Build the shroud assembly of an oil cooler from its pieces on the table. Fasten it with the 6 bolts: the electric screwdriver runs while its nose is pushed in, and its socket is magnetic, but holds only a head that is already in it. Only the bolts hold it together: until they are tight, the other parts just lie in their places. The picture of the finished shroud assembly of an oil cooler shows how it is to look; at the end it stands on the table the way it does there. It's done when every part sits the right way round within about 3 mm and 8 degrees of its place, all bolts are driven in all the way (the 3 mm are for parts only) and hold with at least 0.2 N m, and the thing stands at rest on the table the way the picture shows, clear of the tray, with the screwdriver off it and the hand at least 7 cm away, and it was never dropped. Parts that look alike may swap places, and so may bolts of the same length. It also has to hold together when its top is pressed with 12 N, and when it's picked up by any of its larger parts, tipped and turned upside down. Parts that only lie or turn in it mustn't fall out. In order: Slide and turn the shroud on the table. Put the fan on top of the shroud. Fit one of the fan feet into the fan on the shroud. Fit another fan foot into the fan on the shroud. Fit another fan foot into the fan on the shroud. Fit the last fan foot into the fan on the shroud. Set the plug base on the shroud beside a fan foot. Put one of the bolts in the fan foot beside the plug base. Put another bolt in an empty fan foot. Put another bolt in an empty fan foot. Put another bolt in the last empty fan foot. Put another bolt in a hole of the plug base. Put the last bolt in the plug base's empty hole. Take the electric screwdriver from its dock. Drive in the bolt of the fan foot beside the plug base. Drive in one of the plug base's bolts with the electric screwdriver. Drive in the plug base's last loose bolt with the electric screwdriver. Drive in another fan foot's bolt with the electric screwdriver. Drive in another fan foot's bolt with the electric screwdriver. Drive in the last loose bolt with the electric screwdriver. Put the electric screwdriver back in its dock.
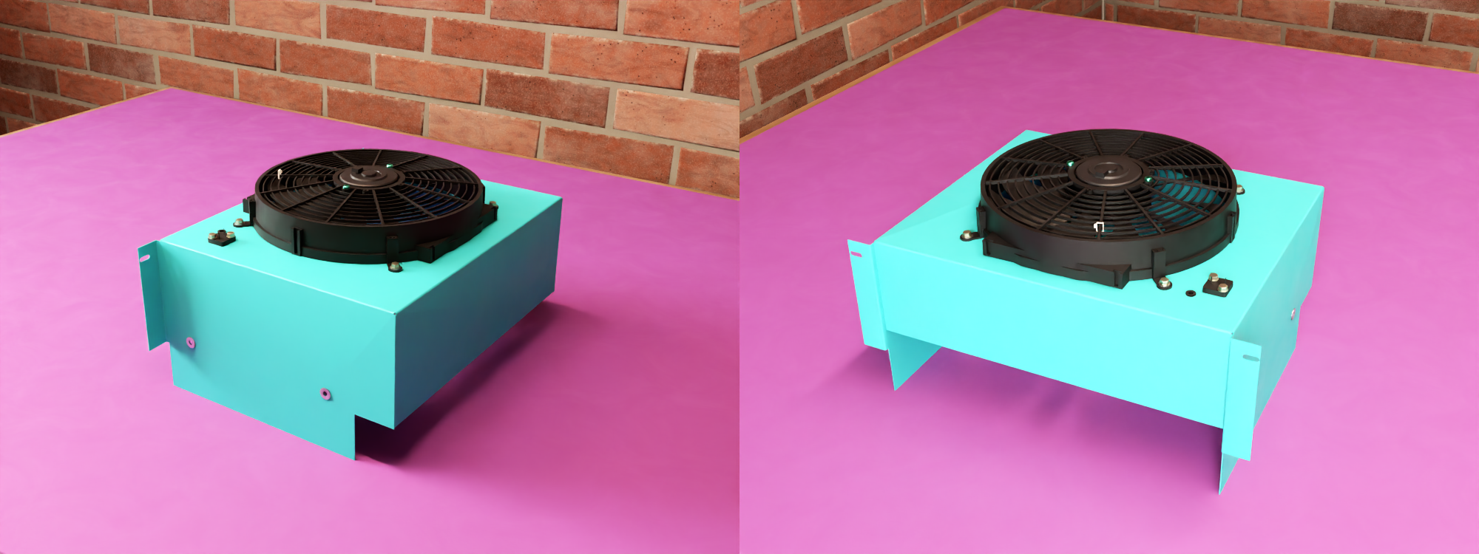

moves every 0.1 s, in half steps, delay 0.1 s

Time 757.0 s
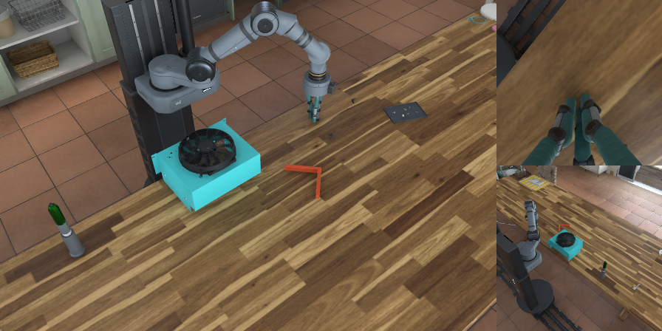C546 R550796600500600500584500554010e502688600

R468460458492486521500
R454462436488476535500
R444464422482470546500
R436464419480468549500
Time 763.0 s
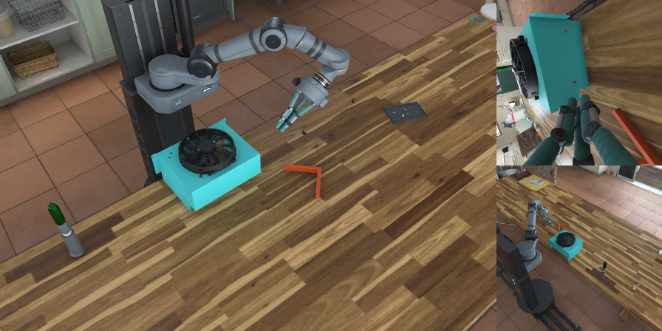C546 R514767554434562458512564576007e510699594

R545514548514528452500
R548516551514528450503
R548516554517528448506
R548516554517530448500
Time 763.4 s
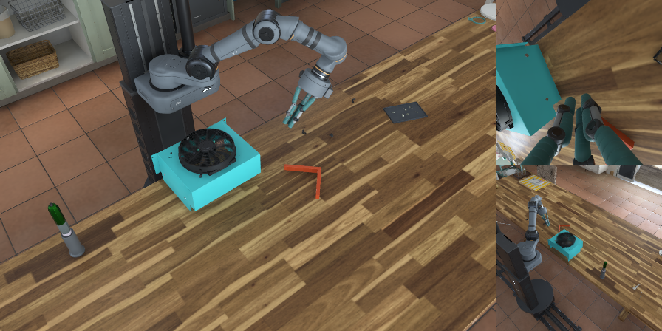C546 R523770564452584476545547576014e504690591

R548514553517530448504
R547512548516528452500
R540508541513524456500
R530504529509518467500
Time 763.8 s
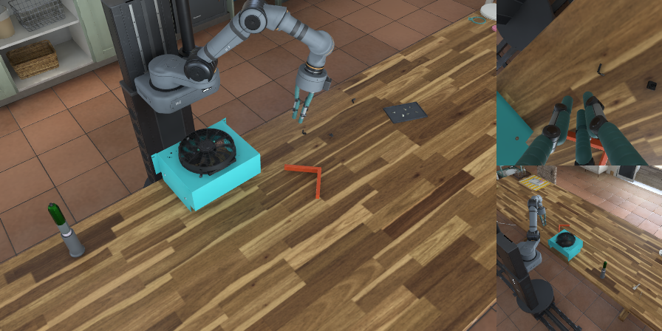C546 R534774575483598493573517566021e493679590

R519502517508512479500
R511502508
hold
hold
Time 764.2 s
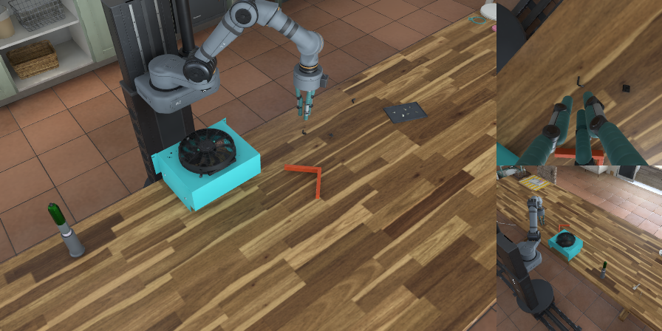C546 R538775580499600499580501560021e487674590

R500500500500500498500
hold
hold
hold
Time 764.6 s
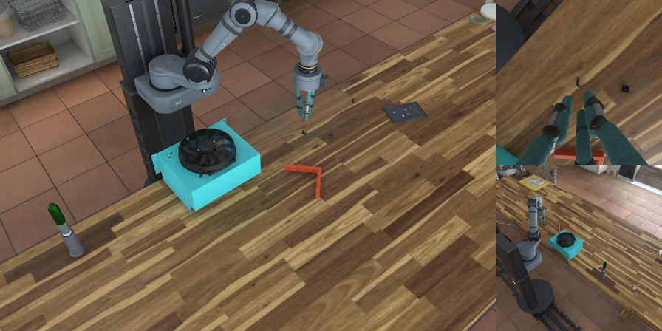C546 R538775580500600499580500560021e487674590

hold
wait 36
R500502502500504500500
R498504502500510500500
R498508502500520500500
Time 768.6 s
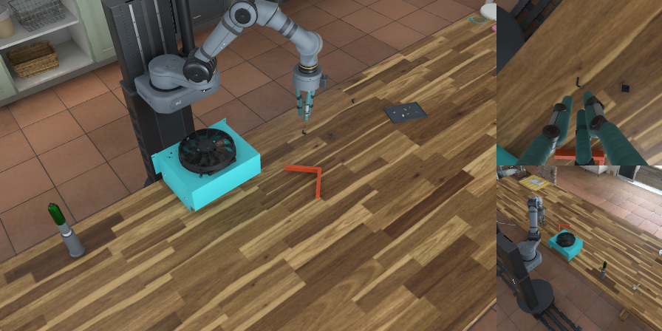C546 R538775580500600499582500558021e487674590

R498510502500532500500
R498514502500542500500
R497516504500550500500
R495518503500554500500
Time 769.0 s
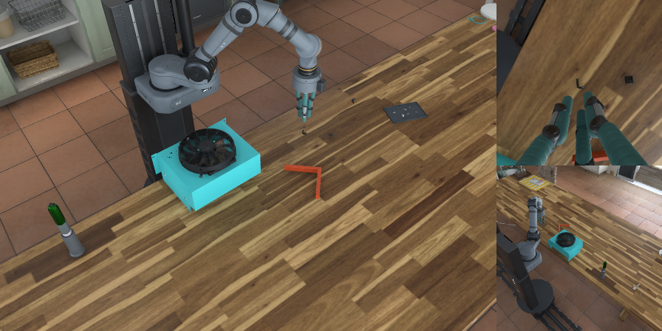C546 R538777580500600499594500534021e487674590

R493520503500554500500
R494518501500554500500
R496518501500554500500
R496518501500554500500
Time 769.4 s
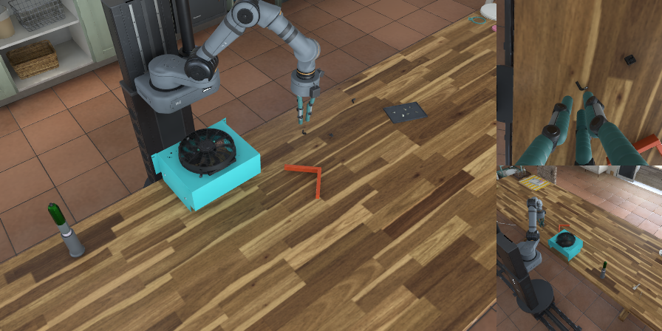C546 R537782581500600500600500493021e489675591

R495518503500554500500
R496516501500554500500
R496518501500554500500
R496518501500548500500
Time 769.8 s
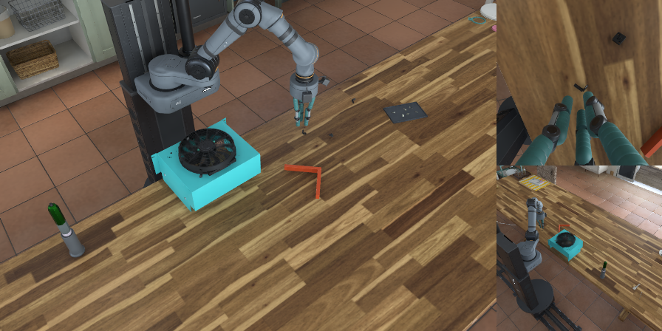C546 R536786581500600500589500453021e490675592

R498514502498540500500
R498510502498530500500
R498506502500518500500
R498502500500508500500
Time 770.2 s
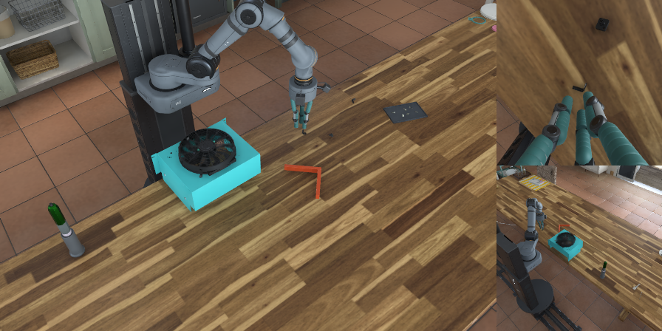C546 R535789581500600500572500431021e491676592

hold
R500500500500500500500
hold
hold
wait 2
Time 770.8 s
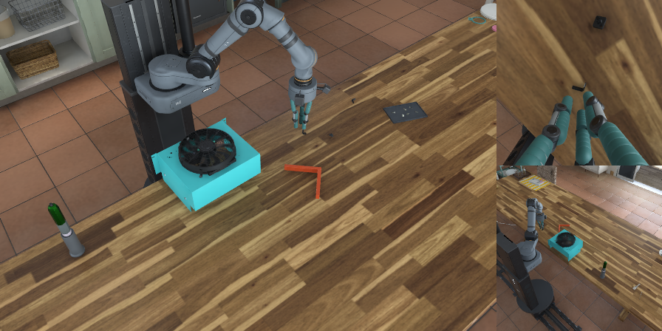C546 R535789581500600500571500429021e492676592

hold
R502502502
R509510508
R516520513500498500500
R517532517
R514538516500498500500
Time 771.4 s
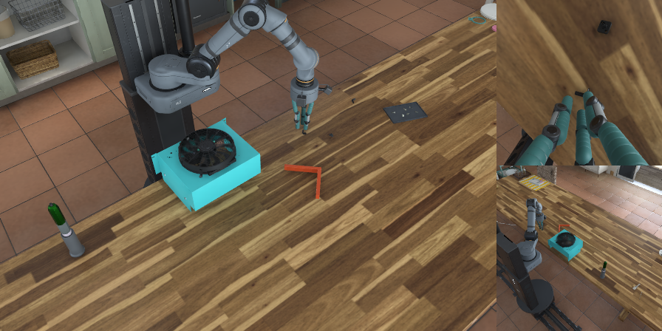C546 R537792583500600500571500430021e494678593

R509530508
R504516501
R500506500500500498500
hold
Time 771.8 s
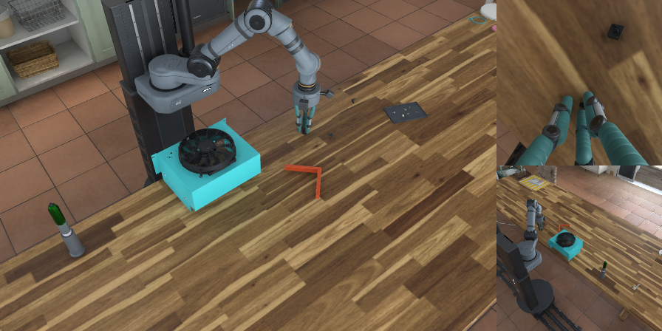C546 R539797585500600500572500431021e498682594

hold
R500500498500500500486
hold
R500500500
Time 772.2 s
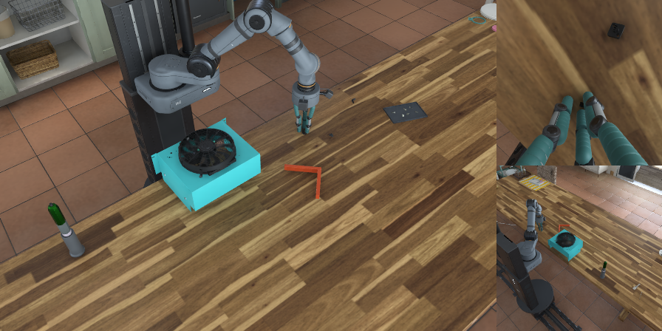C546 R539797585500600500572500431017e498682594

hold
hold
hold
R500500500500500500497
hold
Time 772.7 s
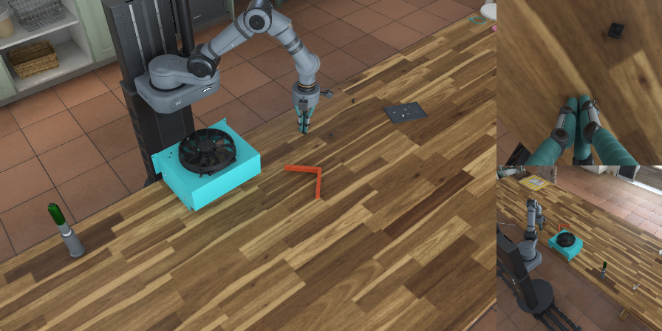C546 R539797585500600500572500431006e498682594

hold
hold
hold
hold
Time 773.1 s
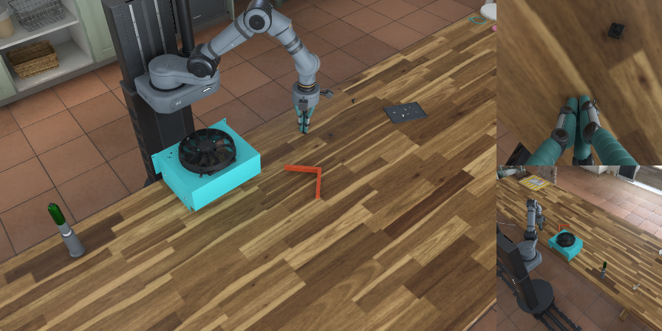C546 R539797585500600500572500431005e498682594

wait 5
R500498500
R500488500
R498476498500498500500
R490464486499492504500
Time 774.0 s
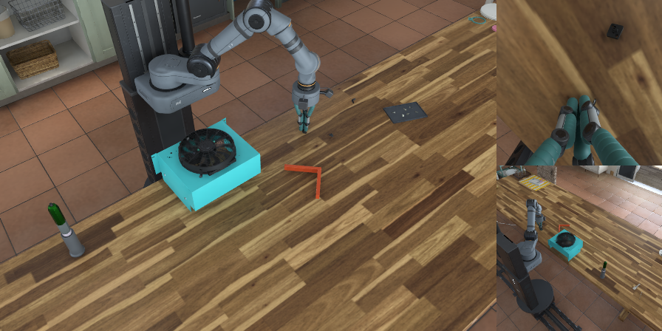C546 R539796585500600500572500431005e497681594

R480460476498484512500
R475466469494468521500
R473474467493456527500
R470478461493450531500
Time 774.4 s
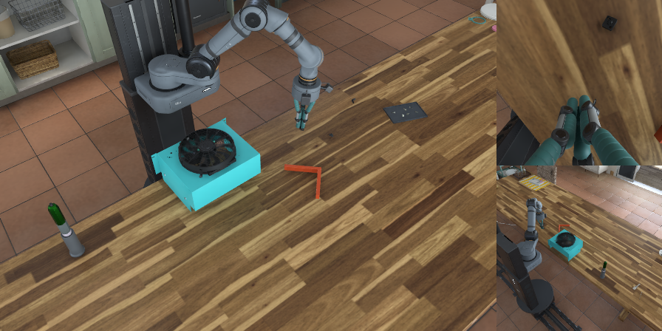C546 R534788579490599496583507445005e495679593

R465476454493448533500
R463476451493450533500
R463476453491450533500
R463474453493450533500
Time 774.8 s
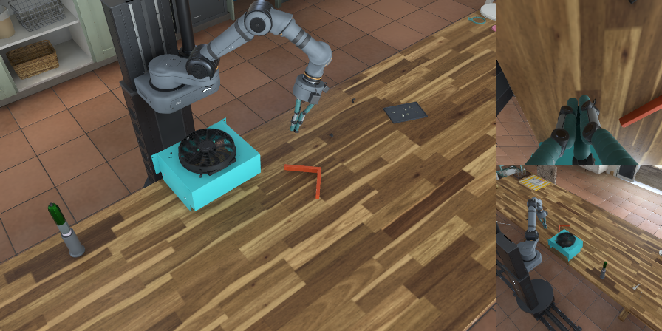C546 R527782569470594484594526478005e498683592

R463474455496450536500
R463474453501454541500
R465472456507460544500
R465472456509462546500
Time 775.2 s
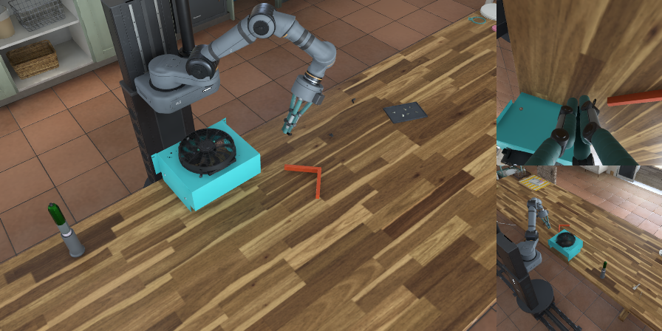C546 R519776560454584469586551511005e501686592

R463472455509462546500
R463472455509462546500
R463472455510462548500
R463472455510462548500
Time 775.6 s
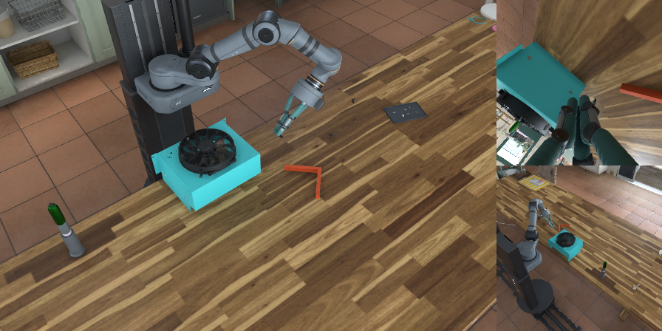C546 R511770550439568460558573536005e505692590

R465472456511464546500
R463472455514470549500
R463470455520478554500
R465470456521482554500
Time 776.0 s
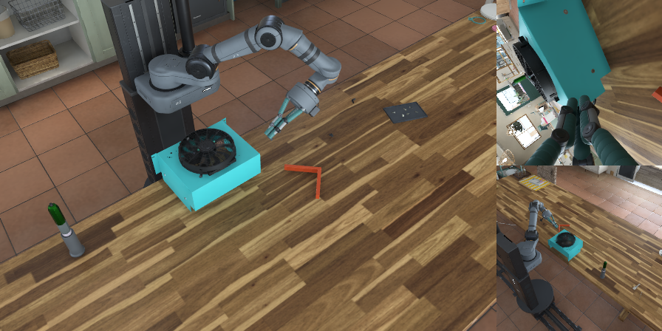C546 R503763540429549450518582555005e507695589

R466470458521484554500
R466472458520484554500
R469474456520484554500
R472478459521482554500
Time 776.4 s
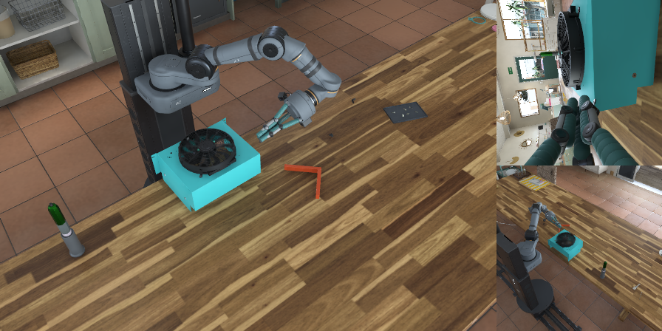C546 R495757530420527446479571567005e509702584

R477484466520484550500
R480494472512490536500
R484508477507494519500
R490520486503496509500
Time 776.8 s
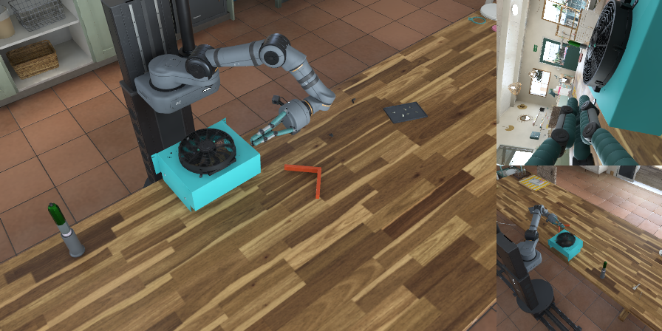C546 R491754523420508441452551572005e510707581

R499526496
R502522500
R502512500
R500504500
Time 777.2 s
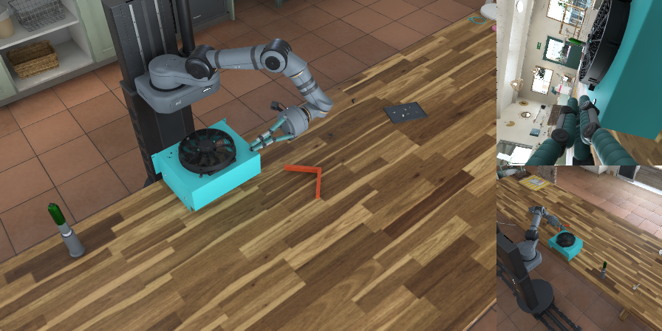C546 R490759522420506440450550571005e511711580

hold
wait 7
R500502500
R500504502
R501504504
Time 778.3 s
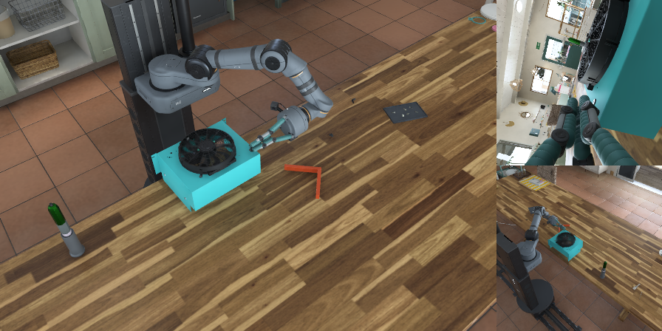C546 R490759522420507440450550571005e511711579

R501504504
R501504504
R500504502
R500504500
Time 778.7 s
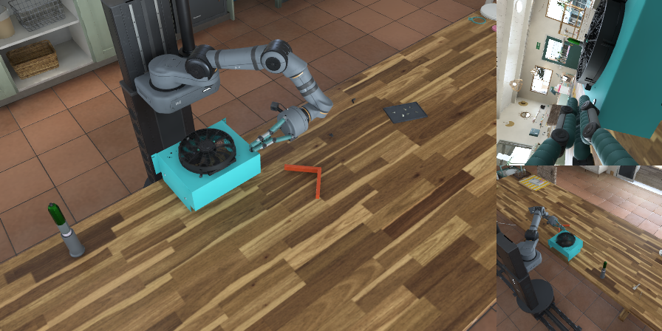C546 R490760523420507440450550571005e511712580

R500504500
R500504500
R500504500
hold
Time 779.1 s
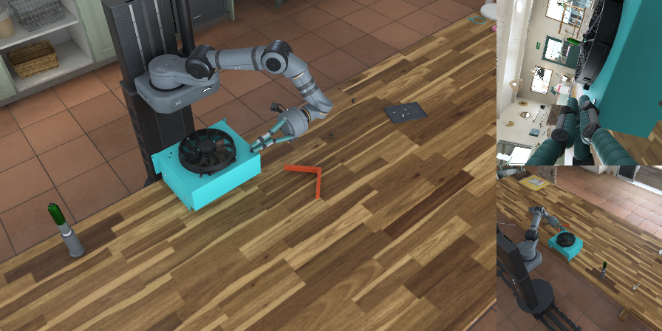C546 R490761523420507440451550571005e512713580

R500500500
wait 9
R500500500500500500509
hold
hold
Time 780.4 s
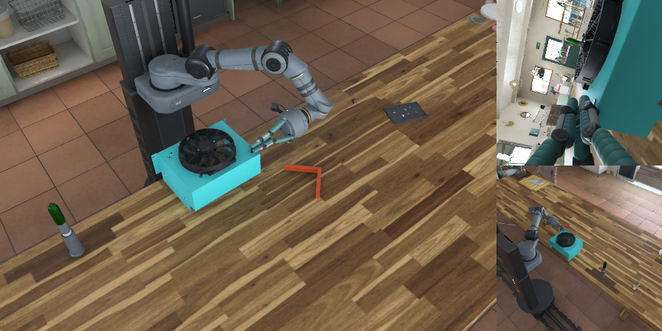C546 R490761523420507440450550571008e512713580

hold
hold
R500496498
R500490498
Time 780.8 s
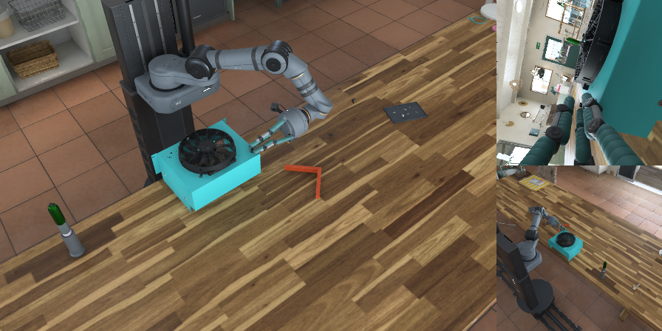C546 R490761523420507440450550571015e512713580

R498478500
R498466500500500500504
R500468500515496494500
R500482500536492488500
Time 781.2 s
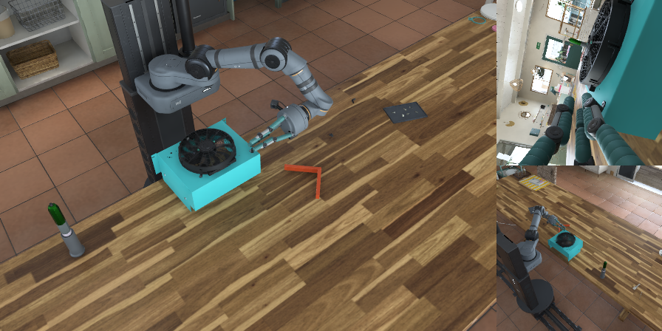C546 R490757523420507440450550571017e511709580

R500490500550488482500
R500496500554486480500
R502498500554486479500
R502498500554486479500
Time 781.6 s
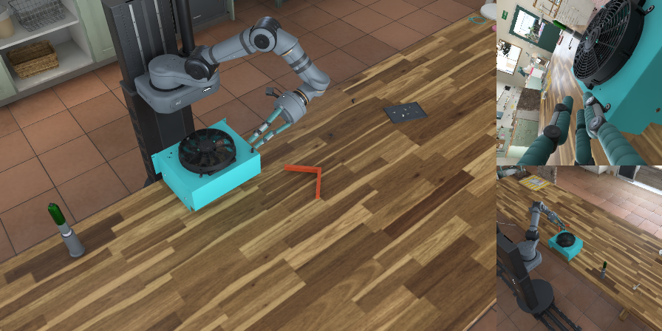C546 R490754523428536440448530580019e501690582

R502498500554486480500
R502498500554486480500
R504496501551480476500
R504496501545472471500
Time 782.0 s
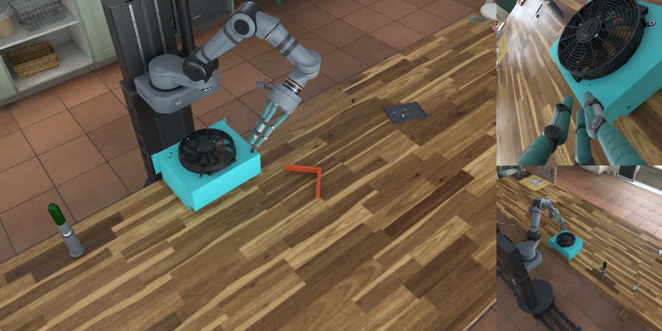C546 R490754523442568455442504581019e486676578

R504496503541468470500
R506496501539468470500
R506496501540468468500
R504494503540468468500
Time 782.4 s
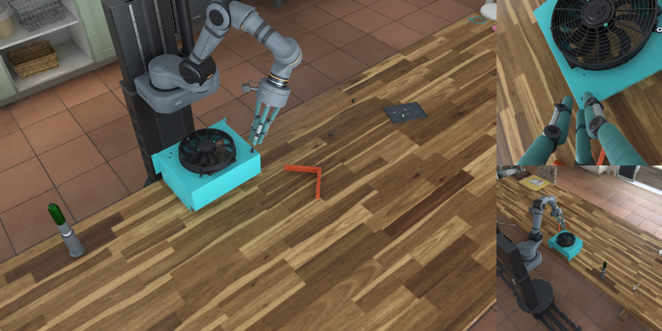C546 R492753523468590470424495565019e469667575

R502494502537470470500
R504494503533474473500
R504496503526480480500
R502498502516488488500
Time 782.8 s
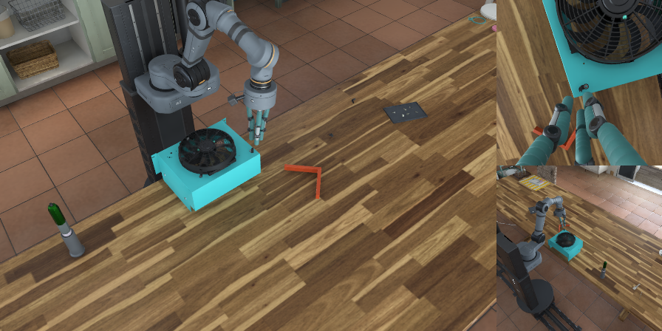C546 R492751523494599492411498545019e456664569

R500500500509494493500
hold
R500500500
hold
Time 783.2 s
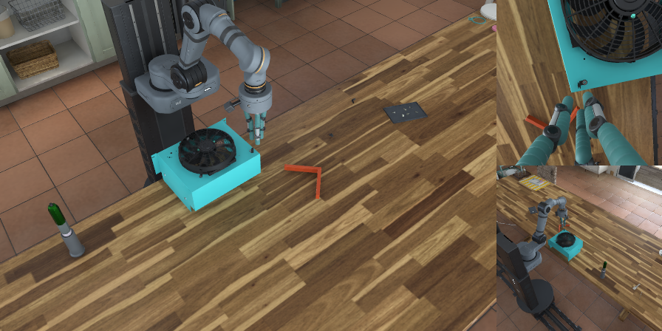C546 R492751524500600500408500539019e453664566

hold
hold
hold
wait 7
R496508499500502500500
